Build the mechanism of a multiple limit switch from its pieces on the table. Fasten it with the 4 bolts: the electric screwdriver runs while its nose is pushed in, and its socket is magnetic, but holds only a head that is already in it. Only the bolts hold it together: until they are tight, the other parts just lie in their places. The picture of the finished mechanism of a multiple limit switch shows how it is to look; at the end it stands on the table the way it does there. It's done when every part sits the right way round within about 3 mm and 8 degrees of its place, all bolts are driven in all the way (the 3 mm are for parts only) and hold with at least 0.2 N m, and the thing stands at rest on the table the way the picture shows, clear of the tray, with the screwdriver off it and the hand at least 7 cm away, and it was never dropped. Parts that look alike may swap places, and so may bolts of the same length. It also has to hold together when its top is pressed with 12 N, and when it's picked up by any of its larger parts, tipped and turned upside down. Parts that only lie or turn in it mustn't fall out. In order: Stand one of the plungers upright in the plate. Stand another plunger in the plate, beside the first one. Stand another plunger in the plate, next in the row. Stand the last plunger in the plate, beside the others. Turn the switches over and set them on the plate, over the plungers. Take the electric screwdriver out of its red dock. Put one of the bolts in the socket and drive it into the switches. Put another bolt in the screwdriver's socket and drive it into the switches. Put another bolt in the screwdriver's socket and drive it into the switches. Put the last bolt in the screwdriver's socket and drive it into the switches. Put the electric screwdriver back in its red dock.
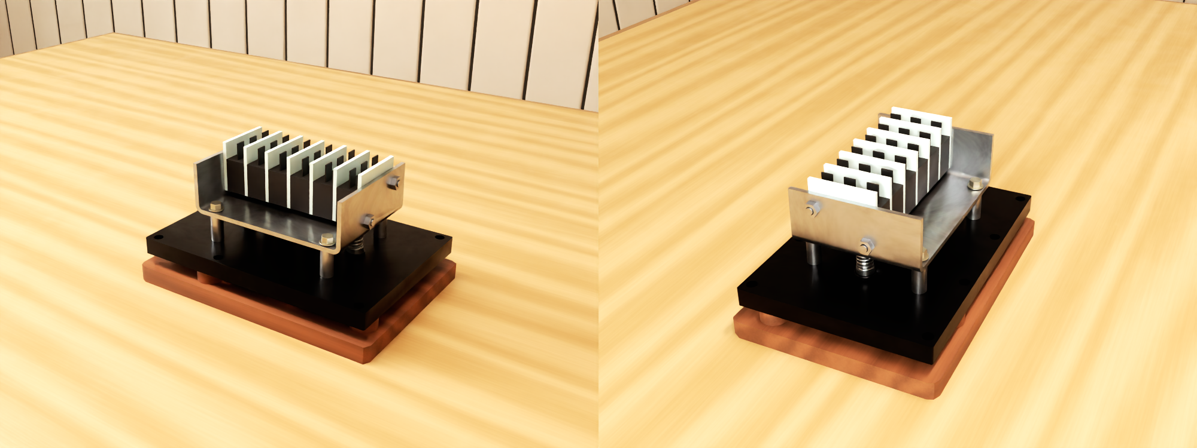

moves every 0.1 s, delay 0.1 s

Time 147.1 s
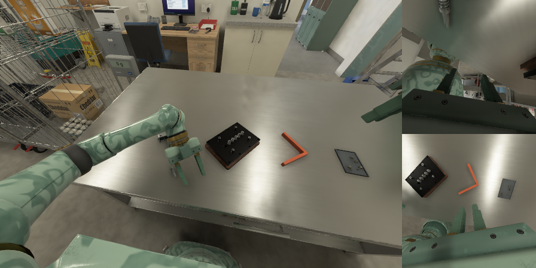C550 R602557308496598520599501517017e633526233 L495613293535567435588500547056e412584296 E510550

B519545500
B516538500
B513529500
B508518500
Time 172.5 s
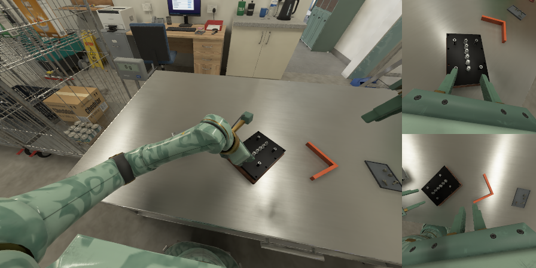C550 R602557308496598520599501517017e633526233 L539603313561576523535500406062e441593295 E510550

L482503501495512515540
L477504502495515519519
L472506502496518523500
L470505503497519525500
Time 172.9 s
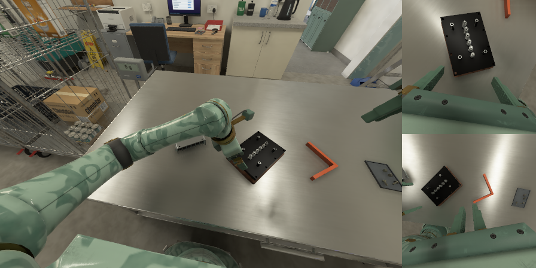C550 R602557308496598520599501517017e633526233 L531605314544590508517501401110e441585301 E510550

L470503503498518524500
L474502503500516522500
L478502504501514519500
L484501503501510514500
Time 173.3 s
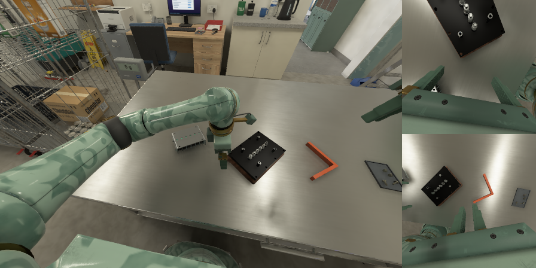C550 R602557308496598520599501517017e633526233 L519606316512599500490501400110e442571309 E510550

L489500502501506509500
L494500501501503505500
L498499500500501502500
hold
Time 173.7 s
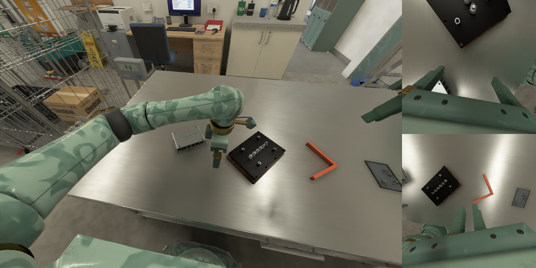C550 R602557308496598520599501517017e633526233 L515607317500600500482500402110e444566312 E510550

hold
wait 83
L498500501500499500500
L494500504500497500500
L489500509500494500500
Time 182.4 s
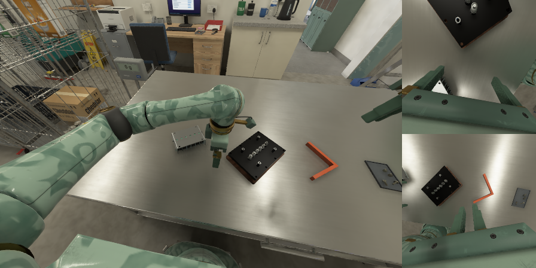C550 R602557308496598520599501517017e633526233 L514607317500600500483500401110e444565312 E510550

L483500514500491500500e485501500
L477499519500488500500
L471499524500484500500
L468499528500482500500
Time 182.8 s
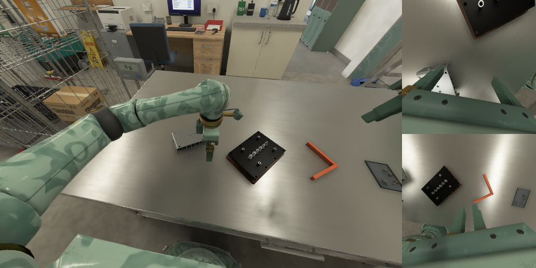C550 R602557308496598520599501517017e633526233 L506607324500600500499500400110e437565312 E510550

L467500529500482500500
L469500528501483500500e479500497
L474500524501485500500
L479500518500488500500
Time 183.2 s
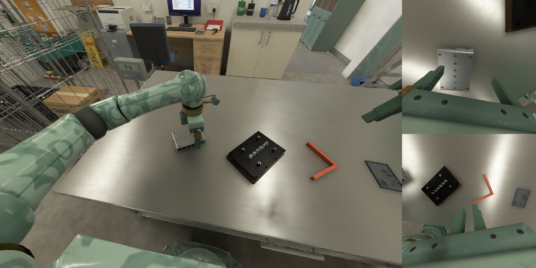C550 R602557308496598520599501517017e633526233 L492607337500600500526500403110e427564311 E510550

L484499512500491500500
L489499508500494501500
hold
hold
